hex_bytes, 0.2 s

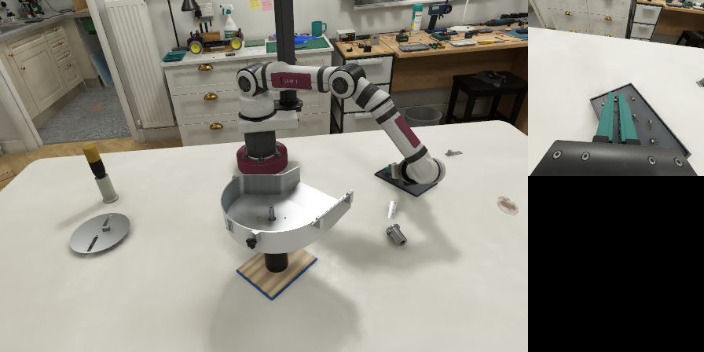R 332 597 873, -3 53 85, 100 0 4, 6. Camera 613, -5 56 83, 100 9 0

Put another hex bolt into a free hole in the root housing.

8497FC7B4800800800FFE
